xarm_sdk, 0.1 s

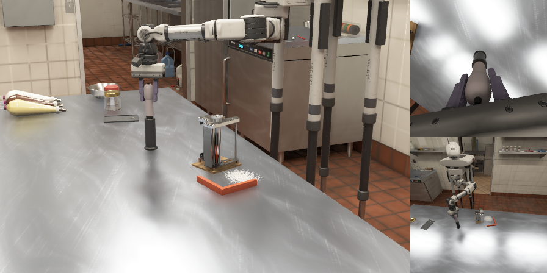R 785 135 189, 4 8 -100, 87 -50 0, 35. Base. Camera 1280 1997 648, -34 -89 -30, -93 36 -1
arm.set_servo_cartesian([785.0, 135.1, 188.6, -179.8, -5.2, 60.0])
arm.set_gripper_position(269)
base.move(0.0, 0.0, 0.0)

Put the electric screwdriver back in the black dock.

arm.set_gripper_position(431)
